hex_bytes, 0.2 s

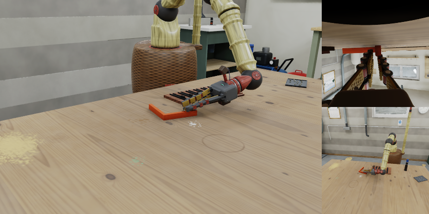R 105 356 1067, -87 27 -40, 42 0 -91, 10. Base. Camera 389, 0 32 95, 100 -2 0

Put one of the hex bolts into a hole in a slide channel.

7F88067FF80E80681EEB8800800800
